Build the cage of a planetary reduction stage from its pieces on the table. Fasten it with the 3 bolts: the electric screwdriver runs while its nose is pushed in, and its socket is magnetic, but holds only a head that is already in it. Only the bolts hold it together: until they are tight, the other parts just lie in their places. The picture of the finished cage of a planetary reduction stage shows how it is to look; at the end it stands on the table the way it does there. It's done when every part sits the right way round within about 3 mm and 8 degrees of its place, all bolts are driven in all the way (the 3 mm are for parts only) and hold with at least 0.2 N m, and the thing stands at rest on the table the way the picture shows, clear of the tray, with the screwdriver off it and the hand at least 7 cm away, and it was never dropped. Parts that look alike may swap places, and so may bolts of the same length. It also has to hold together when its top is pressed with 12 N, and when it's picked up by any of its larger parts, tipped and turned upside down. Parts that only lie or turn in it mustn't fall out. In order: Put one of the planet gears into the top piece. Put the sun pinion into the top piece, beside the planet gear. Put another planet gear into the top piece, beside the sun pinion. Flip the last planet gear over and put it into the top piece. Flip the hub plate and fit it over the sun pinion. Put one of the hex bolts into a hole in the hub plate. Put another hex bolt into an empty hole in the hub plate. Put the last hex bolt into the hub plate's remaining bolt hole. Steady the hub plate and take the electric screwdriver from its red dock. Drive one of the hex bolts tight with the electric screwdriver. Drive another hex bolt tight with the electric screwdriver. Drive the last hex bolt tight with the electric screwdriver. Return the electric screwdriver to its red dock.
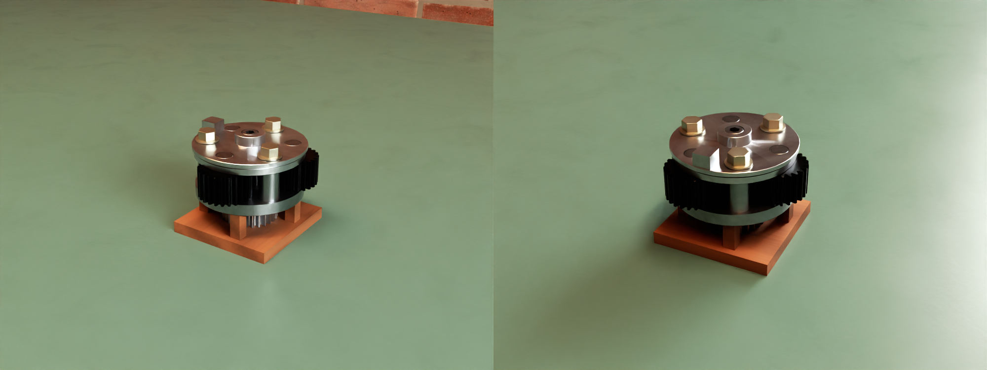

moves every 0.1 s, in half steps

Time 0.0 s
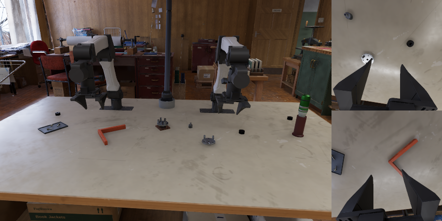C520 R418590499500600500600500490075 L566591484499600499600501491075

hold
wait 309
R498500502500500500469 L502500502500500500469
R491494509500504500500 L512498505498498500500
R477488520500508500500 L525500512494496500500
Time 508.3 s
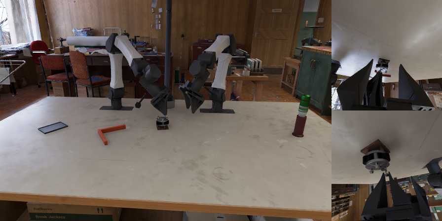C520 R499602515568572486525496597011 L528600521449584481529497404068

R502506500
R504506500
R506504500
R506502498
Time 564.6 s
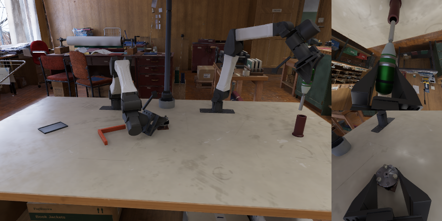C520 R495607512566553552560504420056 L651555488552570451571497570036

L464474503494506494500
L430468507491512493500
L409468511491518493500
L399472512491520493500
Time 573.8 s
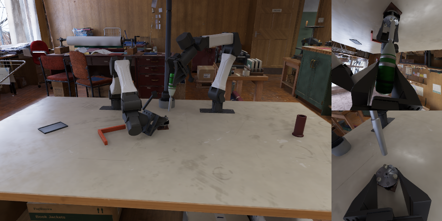C520 R495607512566553552560504420056 L502565517435556448562500422036

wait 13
L485482489
L481484487
L477490488493498513500
L475496486493498515500
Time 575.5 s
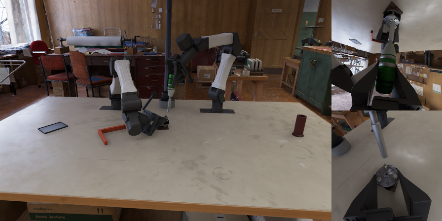C520 R495607512566553552560504420056 L501566517435556448562500422036

L475498486495500514500
L477494486
L479486490493500513500
L481482491
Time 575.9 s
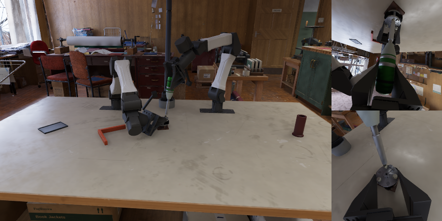C520 R495607512566553552560504420056 L500569516434554448562501422036

hold
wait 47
L485478491
L485480491
L487484491
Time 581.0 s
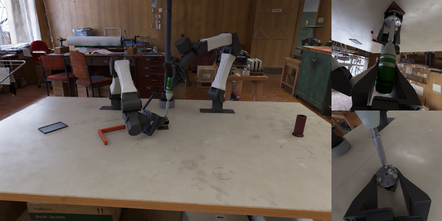C520 R495607512566553552560504420056 L499569516434554448562501422036

L487484489
L485484489
hold
L483480487
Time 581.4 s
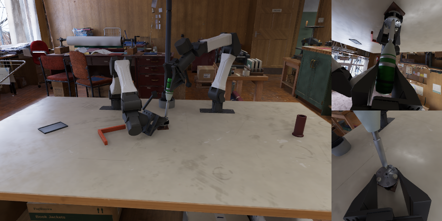C520 R495607512566553552560504420056 L499570516434554448562501422036

L483480487
L479482484500500504500
L472486480506498496500
L468488478507500491500
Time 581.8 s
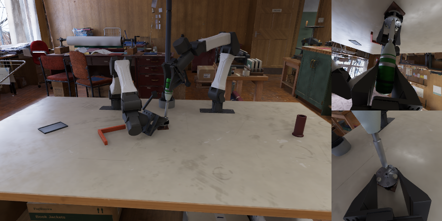C520 R495607512566553552560504420056 L498570515436558450562501422036

L468488478507500491500
L473488482506500494500
L477490486504500498500
hold
